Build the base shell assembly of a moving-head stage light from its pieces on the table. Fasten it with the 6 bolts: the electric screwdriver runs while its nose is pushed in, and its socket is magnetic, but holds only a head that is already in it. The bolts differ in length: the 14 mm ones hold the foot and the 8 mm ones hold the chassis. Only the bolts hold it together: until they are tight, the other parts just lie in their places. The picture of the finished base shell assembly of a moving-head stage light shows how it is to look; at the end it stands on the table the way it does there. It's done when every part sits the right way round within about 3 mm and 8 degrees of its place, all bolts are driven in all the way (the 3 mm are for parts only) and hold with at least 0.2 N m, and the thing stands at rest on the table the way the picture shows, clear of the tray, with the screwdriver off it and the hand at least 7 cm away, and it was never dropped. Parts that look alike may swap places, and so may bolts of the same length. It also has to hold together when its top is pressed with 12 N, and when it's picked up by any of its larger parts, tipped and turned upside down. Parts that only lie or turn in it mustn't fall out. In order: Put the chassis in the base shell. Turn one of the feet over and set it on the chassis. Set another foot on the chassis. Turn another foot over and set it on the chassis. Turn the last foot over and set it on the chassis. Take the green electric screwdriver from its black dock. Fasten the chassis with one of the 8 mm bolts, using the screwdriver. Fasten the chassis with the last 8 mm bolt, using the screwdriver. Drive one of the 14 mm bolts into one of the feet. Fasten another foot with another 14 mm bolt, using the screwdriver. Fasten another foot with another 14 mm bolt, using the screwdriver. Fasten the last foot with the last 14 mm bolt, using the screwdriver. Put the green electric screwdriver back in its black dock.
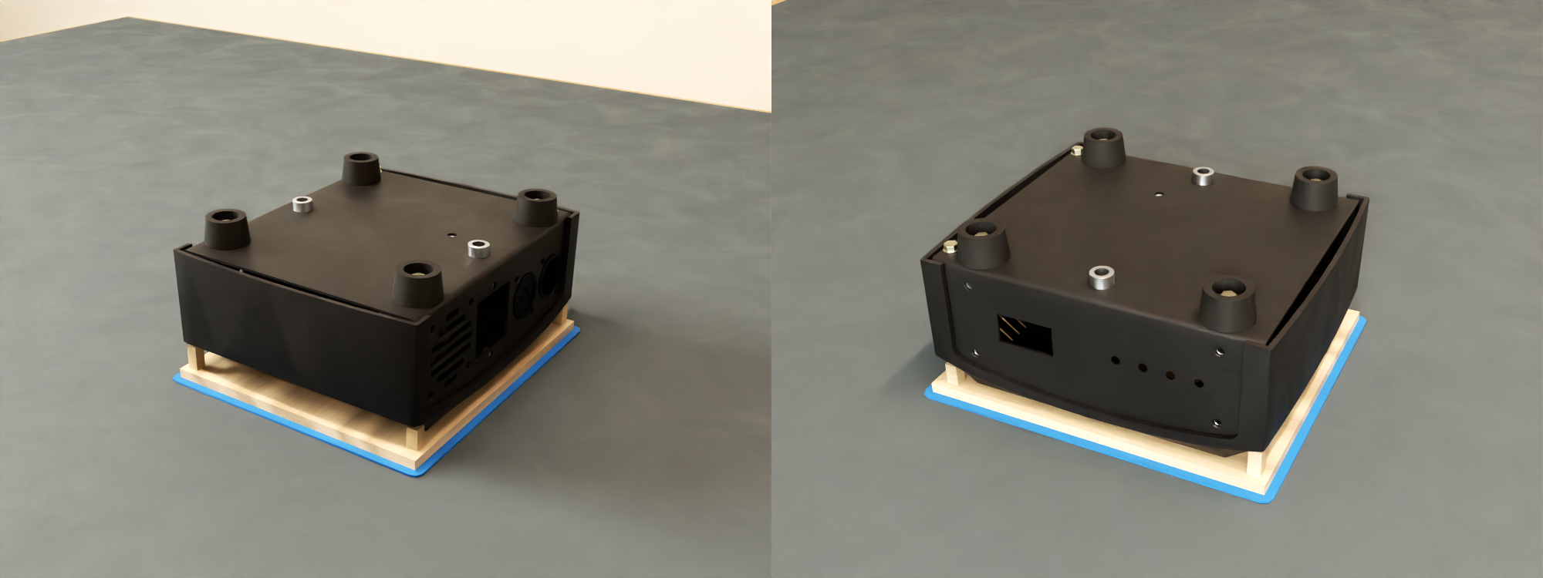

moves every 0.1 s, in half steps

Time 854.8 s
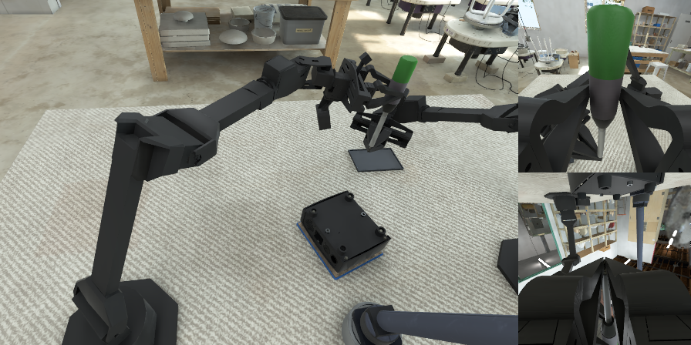C546 R570615376450501414586495450001 L576575380598517494494503400032

R500456511531504497500
R500454511534502496500
R499454508534502494500
R498454506532502495500
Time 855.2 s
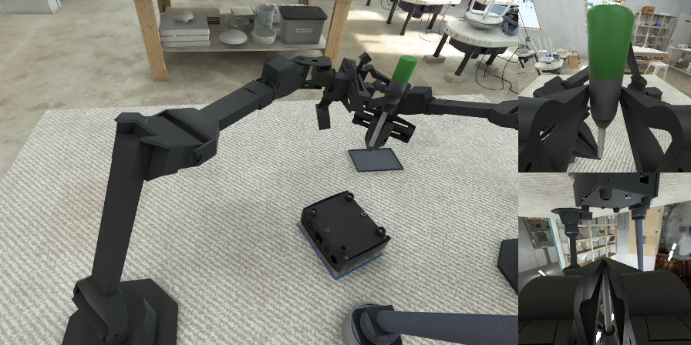C546 R570615377450516415586495449001 L576575380598517494494503400032

R499454504529502498500
R497454503523500501500
R497454501518500503500
hold
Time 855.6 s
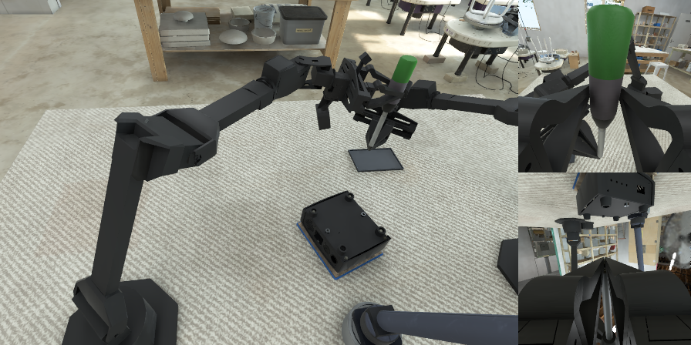C546 R571615378451525416586495449001 L576575380598517494494503400032

R496454500
hold
hold
hold
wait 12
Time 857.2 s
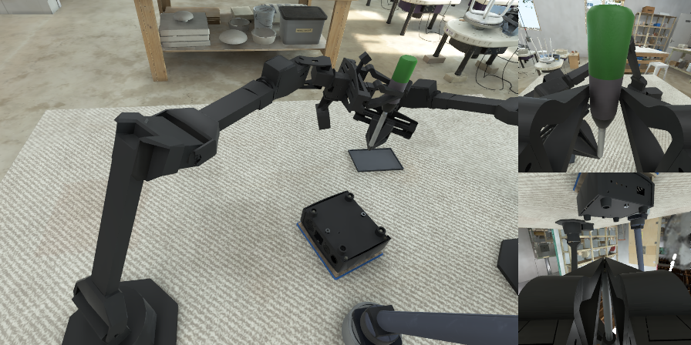C546 R571615378451526417586495448001 L576575380598517494494503400032

hold
hold
hold
hold
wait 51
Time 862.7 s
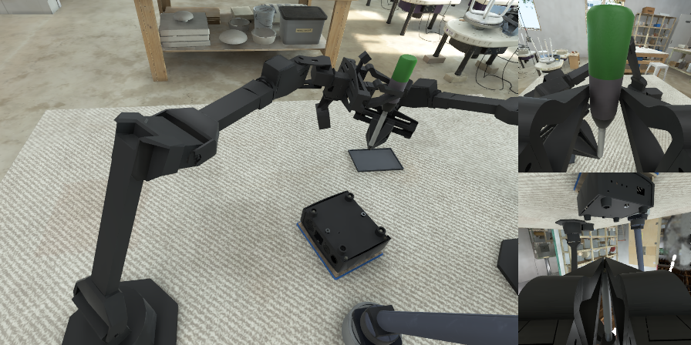C546 R571615378451526417586496448001 L576575380598517495494503400032

hold
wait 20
R496458499507500509514
R496458499507500509513
hold
